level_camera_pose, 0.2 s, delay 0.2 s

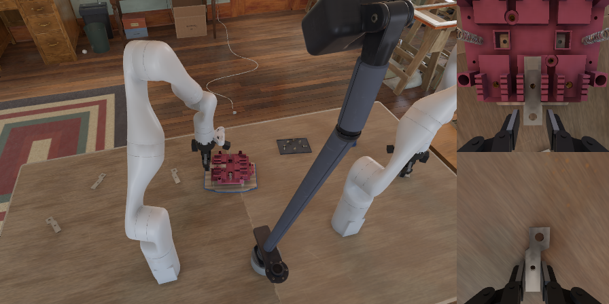R 729 964 832, 3 100 -1, 41 0 91, 19. L -98 903 830, 0 100 0, 1 0 -100, 35. Camera 989, -1 71 70, 100 1 0
R682741458503600499541500591019 L476726458500600500501500400035

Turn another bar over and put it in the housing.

R681735458502600498543501590015
